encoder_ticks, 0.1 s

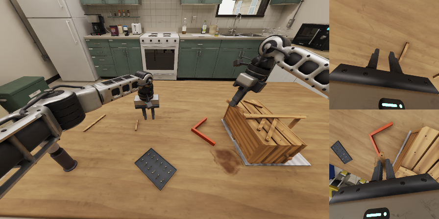R joints 83 46 -68 75 -88 100 -5, 526 -272 203, 0 21 -98, 55 -81 -18, 10. L joints 80 11 -86 48 -97 85 -138, 580 90 71, 0 -3 -100, -7 100 -3, 28. Torso joints 359. Base. Camera 126 2 484, 78 2 -62, 2 -100 0
2992,2575,1279,2904,1046,3182,1996,10,2962,2168,1072,2599,942,3011,473,28,359,0,0,2048

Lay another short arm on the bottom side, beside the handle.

3019,2560,1246,2812,981,3203,1837,0,2962,2145,1062,2562,932,3007,461,28,359,0,0,2048
